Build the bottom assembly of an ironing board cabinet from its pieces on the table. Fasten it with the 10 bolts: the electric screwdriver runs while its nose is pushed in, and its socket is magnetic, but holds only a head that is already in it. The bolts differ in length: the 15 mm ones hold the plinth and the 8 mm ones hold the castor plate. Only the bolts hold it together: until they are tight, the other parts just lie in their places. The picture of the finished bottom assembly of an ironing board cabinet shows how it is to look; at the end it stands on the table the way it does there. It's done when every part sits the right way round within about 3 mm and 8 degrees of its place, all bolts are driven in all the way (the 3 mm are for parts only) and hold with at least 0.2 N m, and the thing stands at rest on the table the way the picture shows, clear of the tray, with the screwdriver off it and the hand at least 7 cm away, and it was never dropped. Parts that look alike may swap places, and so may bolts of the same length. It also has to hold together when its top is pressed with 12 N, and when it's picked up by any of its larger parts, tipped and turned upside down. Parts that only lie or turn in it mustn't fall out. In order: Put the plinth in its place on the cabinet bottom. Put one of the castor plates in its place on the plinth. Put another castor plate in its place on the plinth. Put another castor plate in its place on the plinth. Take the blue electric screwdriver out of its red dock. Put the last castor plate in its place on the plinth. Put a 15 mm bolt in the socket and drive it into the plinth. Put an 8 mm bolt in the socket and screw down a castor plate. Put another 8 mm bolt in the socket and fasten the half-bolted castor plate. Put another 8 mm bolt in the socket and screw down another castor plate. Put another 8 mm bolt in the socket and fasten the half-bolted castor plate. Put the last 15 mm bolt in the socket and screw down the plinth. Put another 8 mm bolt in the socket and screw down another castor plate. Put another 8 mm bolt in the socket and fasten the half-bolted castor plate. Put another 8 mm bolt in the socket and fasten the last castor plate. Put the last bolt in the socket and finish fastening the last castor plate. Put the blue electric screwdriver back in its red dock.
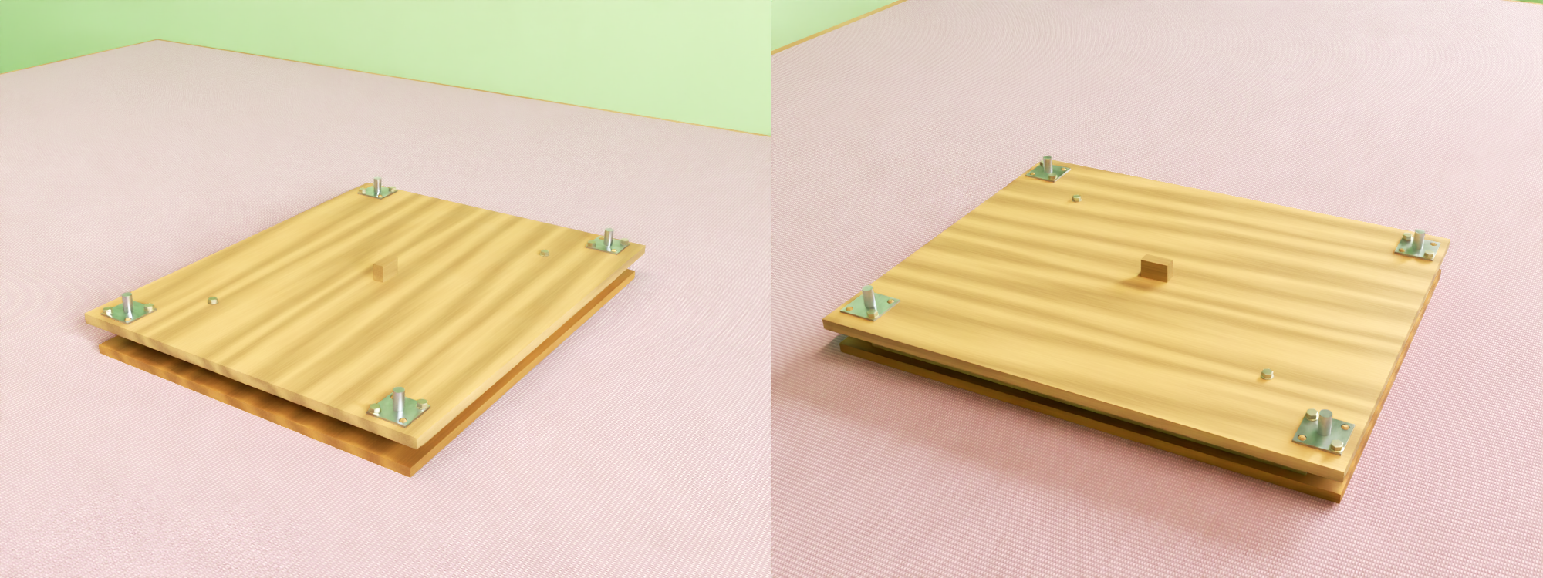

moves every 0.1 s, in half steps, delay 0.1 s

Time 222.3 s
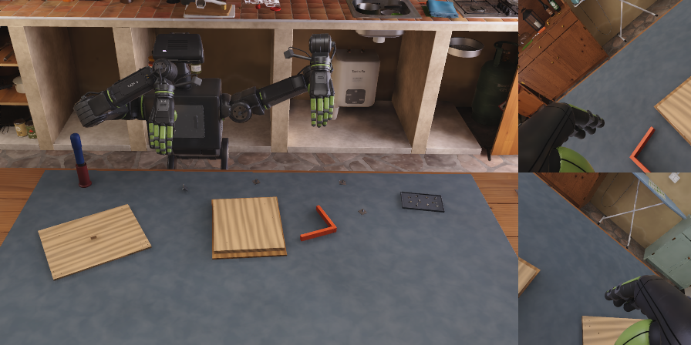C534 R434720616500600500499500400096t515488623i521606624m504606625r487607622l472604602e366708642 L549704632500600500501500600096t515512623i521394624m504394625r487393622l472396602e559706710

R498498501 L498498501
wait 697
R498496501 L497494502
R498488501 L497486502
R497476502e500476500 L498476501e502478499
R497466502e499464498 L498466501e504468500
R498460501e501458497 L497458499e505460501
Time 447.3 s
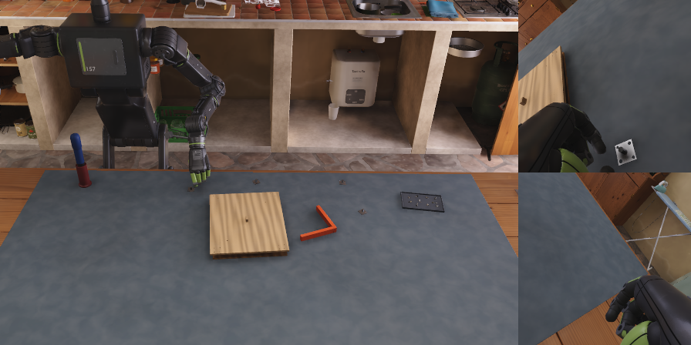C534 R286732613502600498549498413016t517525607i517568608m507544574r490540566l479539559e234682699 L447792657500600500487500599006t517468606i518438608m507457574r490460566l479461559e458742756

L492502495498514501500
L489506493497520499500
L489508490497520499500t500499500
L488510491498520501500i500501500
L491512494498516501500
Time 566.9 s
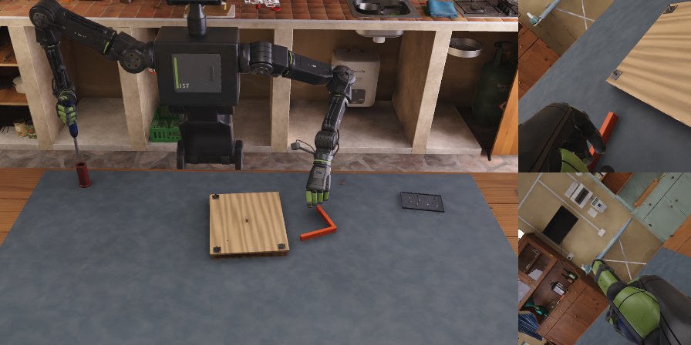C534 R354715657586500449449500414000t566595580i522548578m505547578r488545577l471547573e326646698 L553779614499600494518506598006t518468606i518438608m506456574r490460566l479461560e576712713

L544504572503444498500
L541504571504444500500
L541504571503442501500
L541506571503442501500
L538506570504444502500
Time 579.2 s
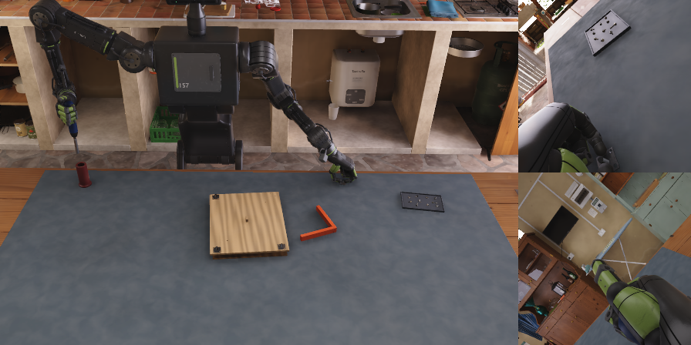C534 R354715657586500449449500414000t566595580i522548578m505547578r488545577l471547573e326646698 L586798667502600500400502508000t518464605i519442607m507457572r490460564l479461558e527741738

Li500502500m500500497r500500497l500500497
Lt500499500m500500497r500500497
Lt500498500m500500497l500499498
Li500502499m500500497r500499498l500499498
Lr500499498
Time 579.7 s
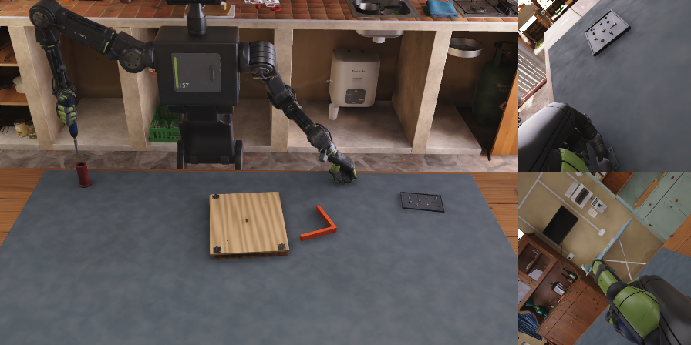C534 R354715657586500449449500414000t566595580i522548578m505547578r488545577l471547573e326646698 L586798667502600500400502508000t518462605i519444607m507456567r490459560l479460554e527741738

Lt500498499m500499498l500499499
Lr500499499l500499499
hold
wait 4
L502498499
L502496499
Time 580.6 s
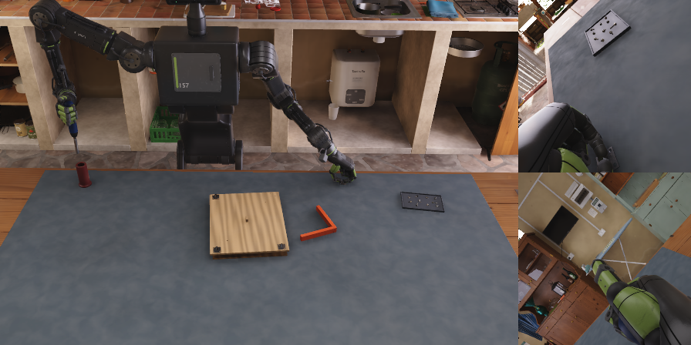C534 R354715657586500449449500414000t566595580i522548578m505547578r488545577l471547573e326646698 L586798667502600500400502508000t518462605i519444607m507456566r490458558l478459553e527740738

L502490499
L502480499
L503470498
L502460496
L501460497
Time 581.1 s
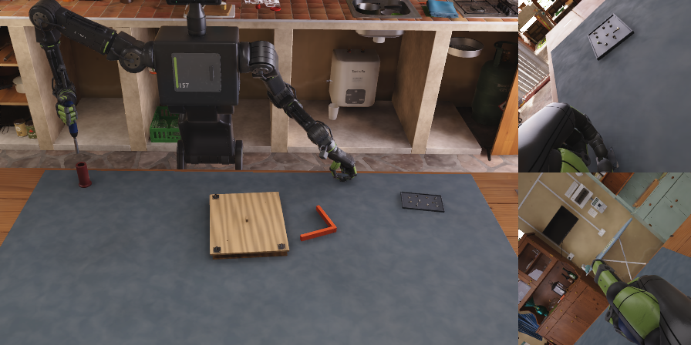C534 R354715657586500449449500414000t566595580i522548578m505547578r488545577l471547573e326646698 L587794667502600500400502508000t518462605i519444607m507456566r490458558l478459553e528740738

L502470499e512490509
L503482501
hold
L501498497
hold
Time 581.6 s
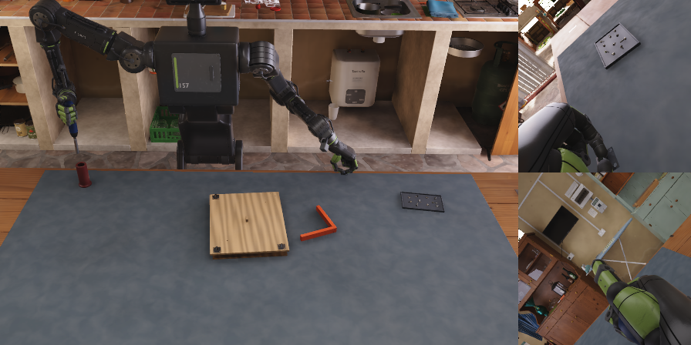C534 R354715657586500449449500414000t566595580i522548578m505547578r488545577l471547573e326646698 L587787667503600500400503508000t518462605i519444607m507456566r490458558l478459553e530738740

hold
hold
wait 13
Li500502500
hold
hold
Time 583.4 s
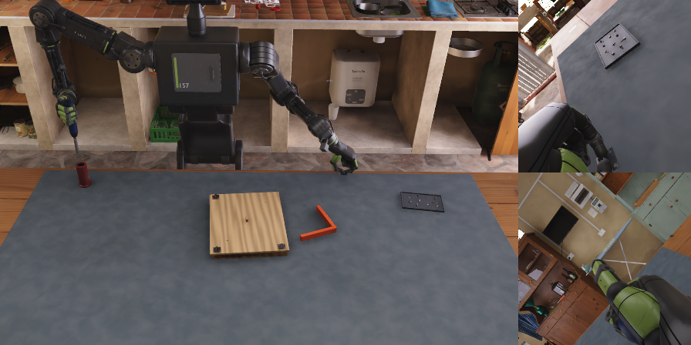C534 R354715657586500449449500414000t566595580i522548578m505547578r488545577l471547573e326646698 L587787667502600500400502508000t518462605i519444607m507456565r490458558l478459553e530738740

Lt500497500
hold
Lt500497499i501503499
L499498498500502500500
L494496494500506500500
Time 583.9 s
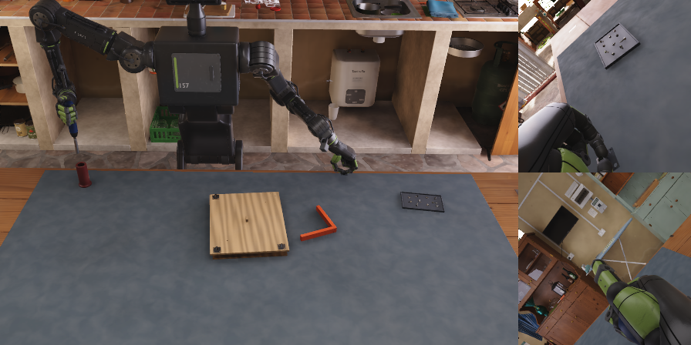C534 R354715657586500449449500414000t566595580i522548578m505547578r488545577l471547573e326646698 L586786667503600500400503509000t518461606i519444608m507456565r490458558l478459553e530738740

L482494490500514500500
L473490486500522500500
L461486482500528500500
L449484475499536498500
L443488472499542498500
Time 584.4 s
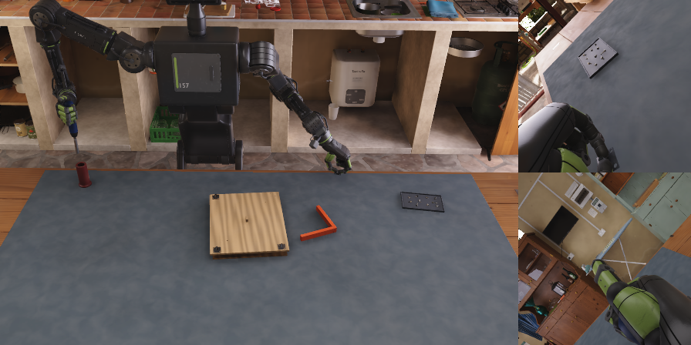C534 R354715657586500449449500414000t566595580i522548578m505547578r488545577l471547573e326646698 L577783663503600499405503530000t518461606i519444608m507456565r490458558l478459553e530734744

L439492469500544500500e513468525
L436494469500544500500i500503498
L435498470498544501500
L436500469498546501500
L436500469498546501500
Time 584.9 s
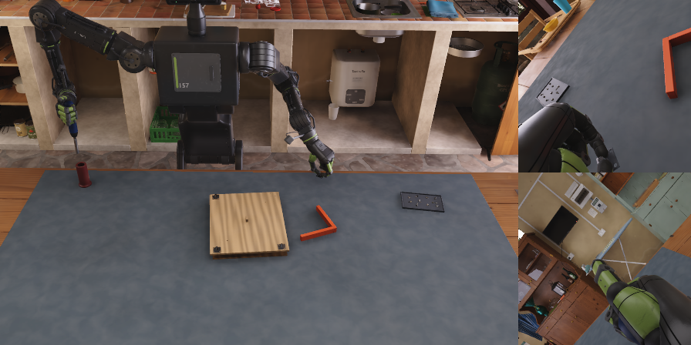C534 R354715657586500449449500414000t566595580i522548578m505547578r488545577l471547573e326646698 L559782655503600497426504567000t518462606i519444608m507456565r490458558l478459553e534727749

L436500469498544501500e535480500
L434500468500544500500
L434500468500544500500
L435500467498544501500
L436504469498544501500
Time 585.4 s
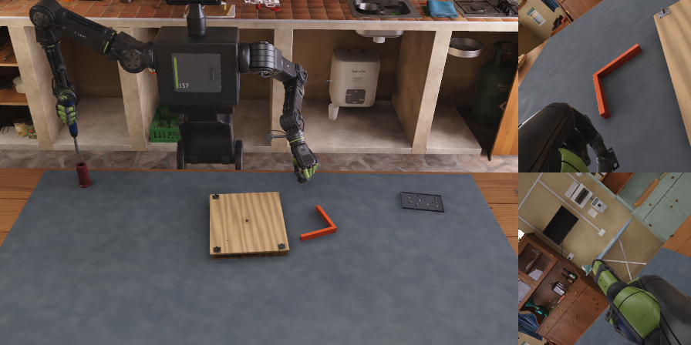C534 R354715657586500449449500414000t566595580i522548578m505547578r488545577l471547573e326646698 L541782647503600496459505591000t518462606i519444607m507456565r490458558l478459553e543724746

L439508469498544501500
L446510472498540501500
L453514477499534503500
L465516481499526503500e532502469
L477514486500516500500
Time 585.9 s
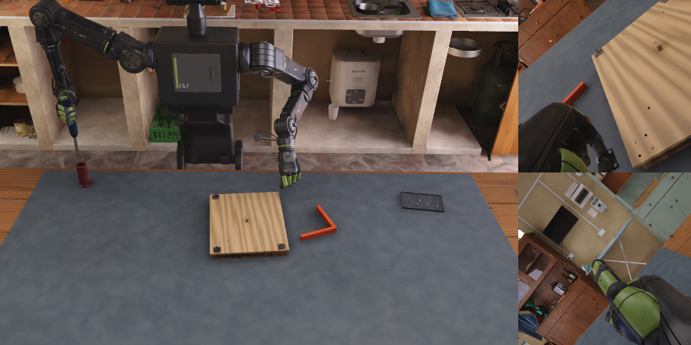C534 R354715657586500449449500414000t566595580i522548578m505547578r488545577l471547573e326646698 L527786640500600494492506600000t518462606i519444607m507456565r490458558l478459553e553725737

L486512492500510500500
L495510496
hold
hold
hold
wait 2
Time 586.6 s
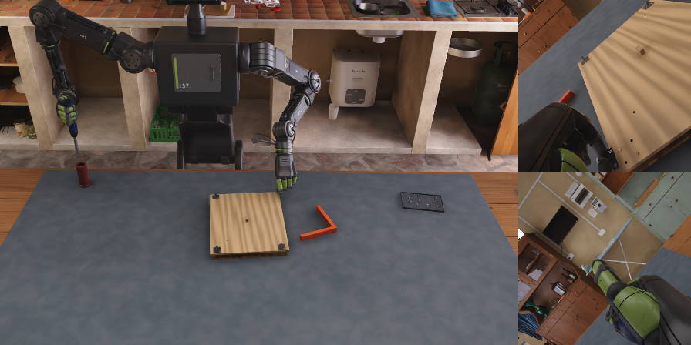C534 R354715657586500449449500414000t566595580i522548578m505547578r488545577l471547573e326646698 L525787639500600494496506600000t518462606i519444607m507456565r490458558l478459553e554726735

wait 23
L501502497
L495502496
L488504496498500501500
L481504495497502499500
L477506493497502499500
L480508494497502499500
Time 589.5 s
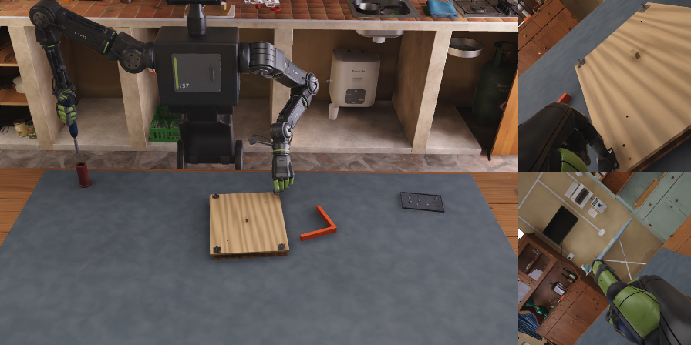C534 R354715657586500449449500414000t566595580i522548578m505547578r488545577l471547573e326646698 L521789639500600492497508600000t518462606i519444607m507456565r490458558l478459553e550729735

L487508494
L495506496
hold
hold
hold
hold
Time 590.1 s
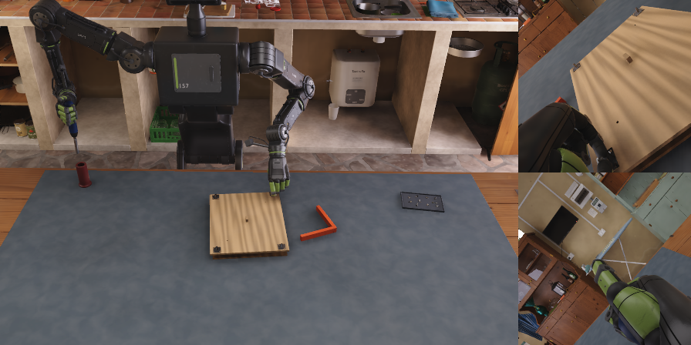C534 R354715657586500449449500414000t566595580i522548578m505547578r488545577l471547573e326646698 L519790638501600492498508600000t518462606i519444607m507456565r490458558l478459553e549731735

hold
Rr500499496
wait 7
Lt501497499
hold
hold
Li500503499
hold
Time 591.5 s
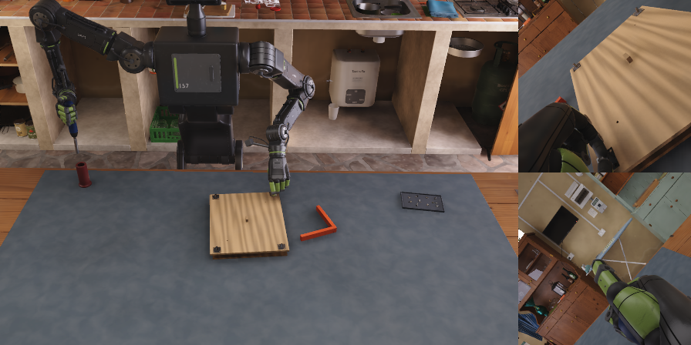C534 R354715657586500449449500414000t566595580i522548578m505547578r488545577l471547573e326646698 L519790638501600492498508600000t518462606i519444607m507456565r490458558l478459553e549731735

hold
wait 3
L502502499
L502504499
hold
L501502497t500498499i500502499
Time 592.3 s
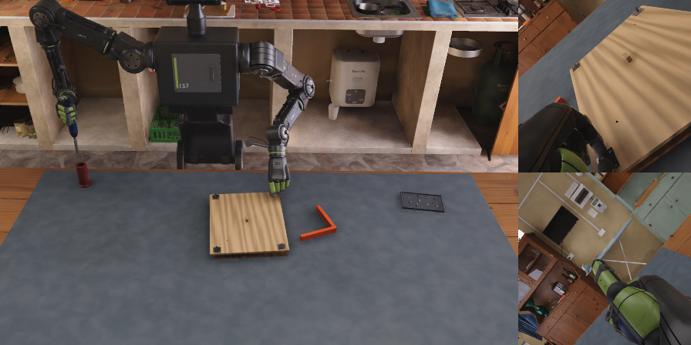C534 R354715657586500449449500414000t566595580i522548578m505547578r488545577l471547573e326646698 L519790638501600492498508600000t518461606i519444608m507456565r490458558l478459553e548731735

Lt500499500i500501500
Lt500502500i500498500
Lt500503500i500497500
hold
Lt500501500m500500501r500500501l500500501
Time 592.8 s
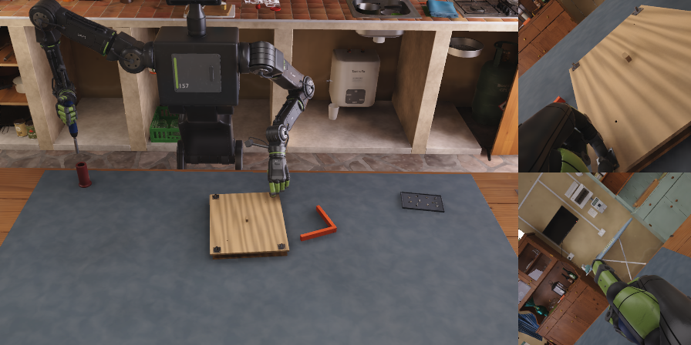C534 R354715657586500449449500414000t566595580i522548576m505547576r488544575l471546573e326646698 L519791638501600492498508600000t518464606i519442608m507456565r490458558l478459553e548731735

Ri500499496m500499496r500499496l500499498 L502498499t500502500i500498500m500501504r500501504l500501503
L502492499m500500506r500501505l500501504
L507484500t500503501i500497500m500500506r500501505l500501504
Rm500499496l500499498 L513478502i499498500l500501503
Rr500499496 L517478501m499500502r500500502l500501502
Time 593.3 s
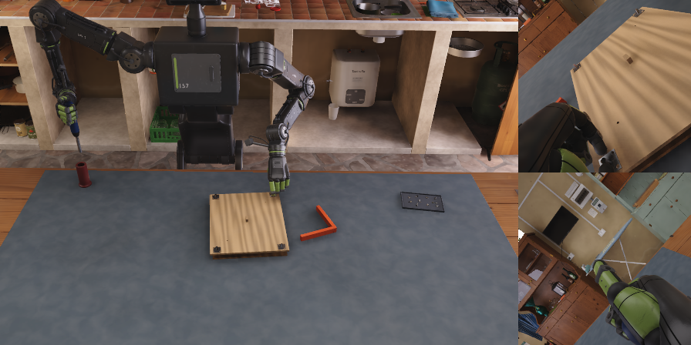C534 R354715657586500449449500414000t565595580i522548574m505546574r488543574l471545571e326646698 L519788638501600492498508600004t518467606i518439608m507456572r490459564l479460558e550729736

L518484503t500501500m499500502
Ri501499496m501500495 L514490503r500500501
L507494500
hold
Rm500500495 Ll500500501
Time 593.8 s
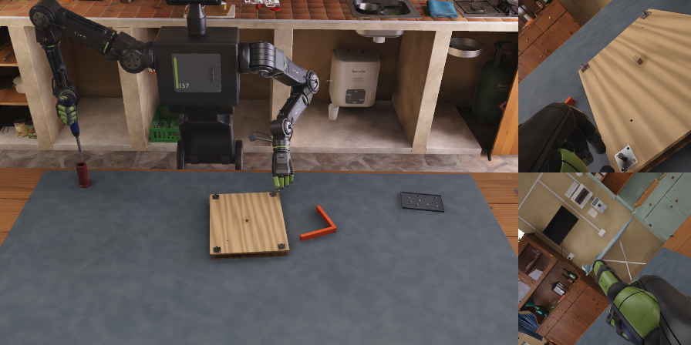C534 R354715657586500449449500414000t565595580i523547574m505545574r488543573l471545571e326646698 L522785639501600492498508600006t518468607i518438608m506456574r490459566l478461559e552726736

hold
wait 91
B499503500
B498509500
B495517500
B493526500
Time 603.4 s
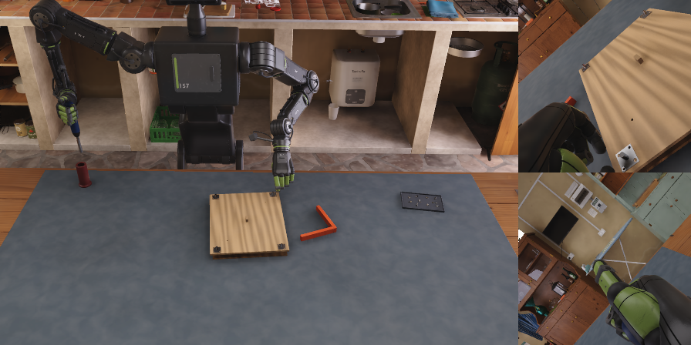C534 R355716658586500449449500414000t565595580i523547574m505545574r488543573l471545571e330646699 L524785640501600492498508600006t518468607i518438608m506456574r490459566l478461560e556726737

B491535500
B489542500
B486548500
L502500499 B485553500
B484558500
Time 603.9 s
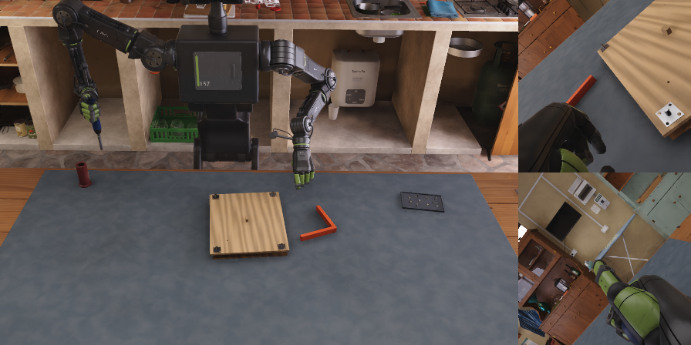C534 R378715663586500449449500414000t565595580i523547574m505545574r488543573l471545571e353646705 L546785645501600492498508600006t518468607i518438608m506456574r490459566l478461560e580726743

B483562500
B482565499
B482567499
B482568500
B482568500
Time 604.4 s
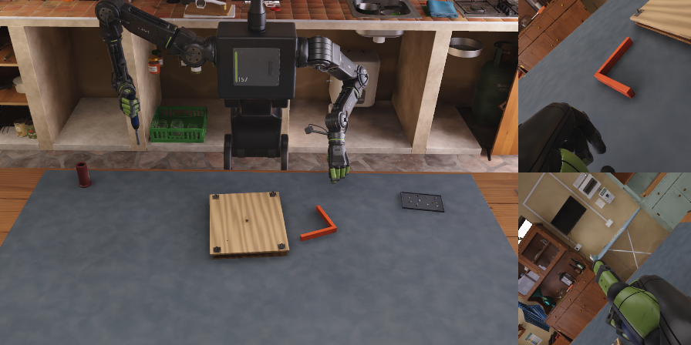C534 R413715673586500449449500414000t565595580i523547574m505545574r488543573l471545571e389646714 L581785655501600492498508600006t518468607i518438608m506456574r490459566l478461560e615726753

B482566500
B482564500
B483560500
B485556500
B487551500
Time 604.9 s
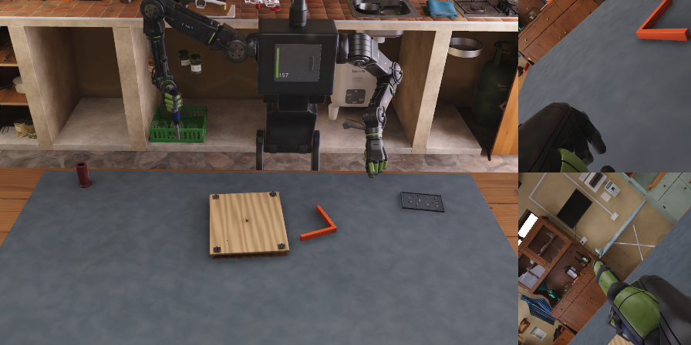C534 R448715682586500449449499414000t565595580i523547574m505545574r488543573l471545571e423646723 L616785664500600492498508600006t518468607i518438608m506456574r490459566l478461560e649727761

B488544500
B490537500
B492530500
B494522500
B496514500
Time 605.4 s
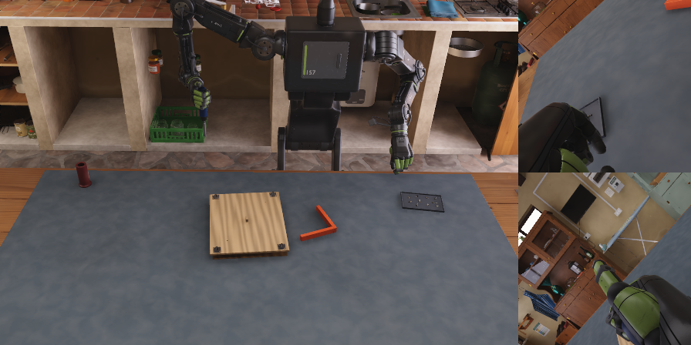C534 R469715687586500449449499414000t565595580i523547574m505545574r488543573l471545571e442646728 L637785669500600492498508600006t518468607i518438608m506456574r490459566l478461560e668727766

hold
hold
hold
hold
hold
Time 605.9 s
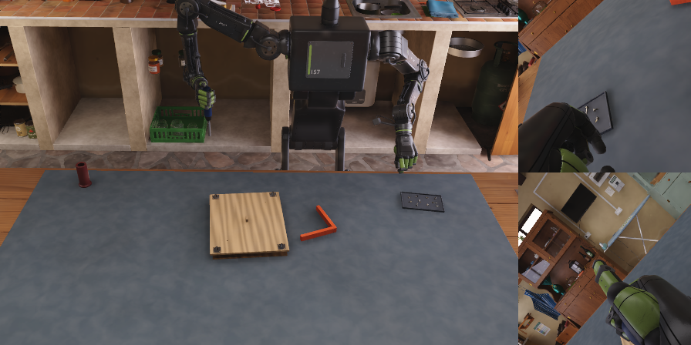C534 R470715687586500449449500414000t565595580i523547574m505545574r488543573l471545571e443646728 L639785669501600492498508600006t518468607i518438608m506456574r490459566l478461560e669727766

hold
hold
hold
hold
hold
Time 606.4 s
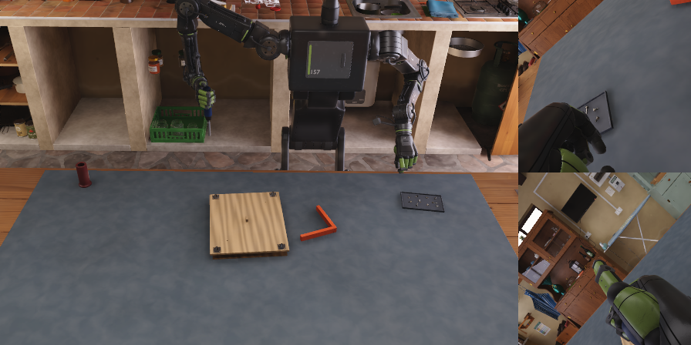C534 R471715688586500449449500414000t565595580i523547574m505545574r488543573l471545571e443646728 L639785669501600492498508600006t518468607i518438608m506456574r490459566l478461560e669727766

hold
hold
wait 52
Le515492493
Le535482481
Le549474473
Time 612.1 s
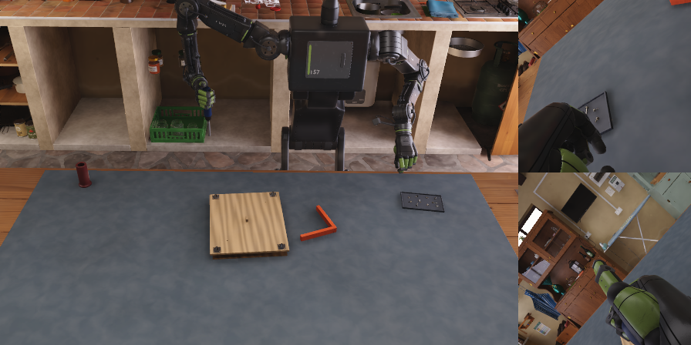C534 R471715688586500449449500414000t565595580i523547574m505545574r488543573l471545571e443646728 L639785669501600492498508600006t518468607i518438608m506456574r490459566l478461560e673725765

Le550472467
Le547472466
Le533480473
hold
hold
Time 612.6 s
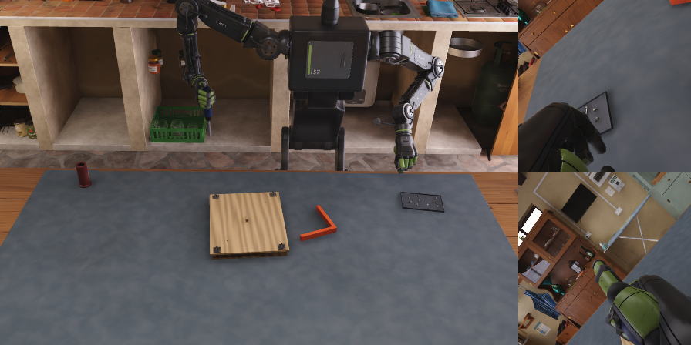C534 R471715688586500449449500414000t565595580i523547574m505545574r488543573l471545571e443646728 L639785669501600492498508600006t518468607i518438608m506456574r490459566l478461560e682719758

hold
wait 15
Lt500498500i500501500
L502496499t500497499i501503499m500500499r500500499l501500499
L502494496500498500500t500495497i501506497m500500497r500500497l501500497
L504494491500492500500t500494497i501506497
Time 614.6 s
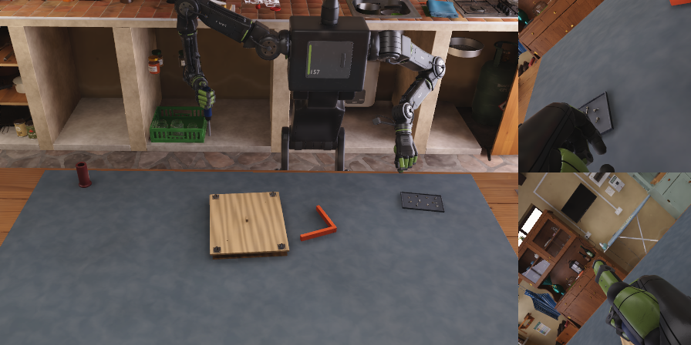C534 R471715688586500449449500414000t565595580i523547574m505545574r488543573l471545571e443646728 L639784669501600492497508600002t518465605i519441607m506456573r490459565l479461559e682719758

L504496484501484502500m500500497r500500497l500500497
L508498474501474502500i500503499m500500497r500500497l500500497
L511500465501466502500t500498500m500500497r500500497
L513504457501456502500t500498500i500502500m500500497r500500497l501499498e444576478
L515508451501450502500t500498500i500502500m500500497r500499497l500499498
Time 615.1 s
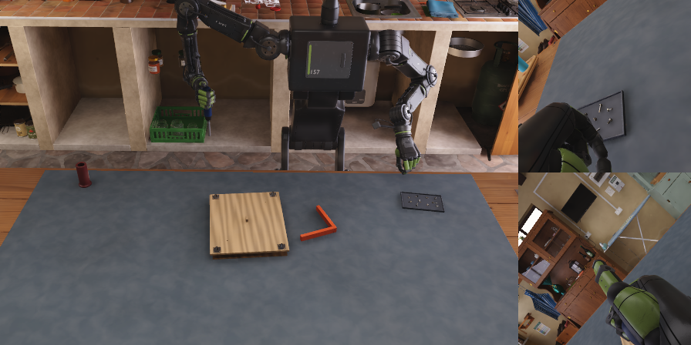C534 R471715688586500449449500414000t565595580i523547574m505545574r488543573l471545571e443646728 L641784662501600492471508595000t518460604i519446605m506456568r490460560l479460554e673733755

L514508449501446502500t499504503i499497503m500500503r500500502l499499504
L515510448501446502500l500501506
L515510448499446503500t500503502
L518510449499446503500m500500502r500500502e429556431
L518510449501446502500m500500502r500500502l500500501
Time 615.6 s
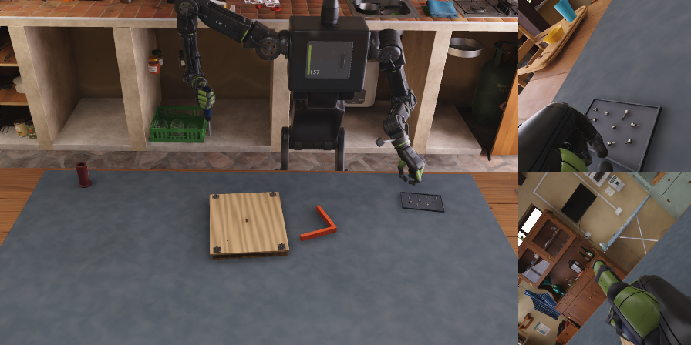C534 R470715688586500449449500414000t565595580i523547574m505545574r488543573l471545571e443646728 L645787649502600493428506569000t517463606i518443608m506457571r490460562l479461559e651752741

L516510450501446502500m500500502r500500502
L515510451499448503500m500500502r500500502
L514512454499452503500m500500502r500500502e465514420
L513514459498458501500r500500502e487504428
L511514468498466501500
